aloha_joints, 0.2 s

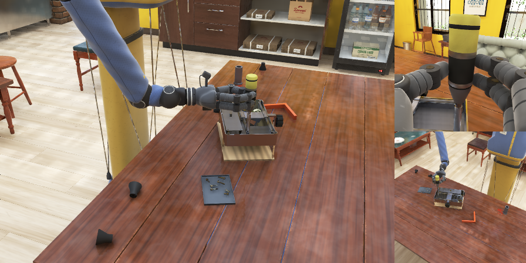R joints 47 75 -119 104 67 7 155, 626 -475 244, 92 40 0, 40 -92 0, 31, tips 0 -26 176, 15 28 178, -15 28 178. Torso joints 926. Base. Camera 869 -1639 757, -30 82 -48, 94 35 1
[0.817, 1.302, -2.084, 1.818, 1.168, 0.116, 2.712, 0.20, 0.000, -0.026, 0.176, 0.015, 0.028, 0.178, -0.015, 0.028, 0.178, 0.926, 0.000, 0.000, 0.000]

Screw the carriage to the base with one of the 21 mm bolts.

[0.812, 1.296, -2.083, 1.811, 1.171, 0.115, 2.713, 0.10, 0.000, -0.006, 0.168, 0.015, 0.010, 0.172, -0.015, 0.011, 0.173, 0.926, 0.000, 0.000, 0.000]
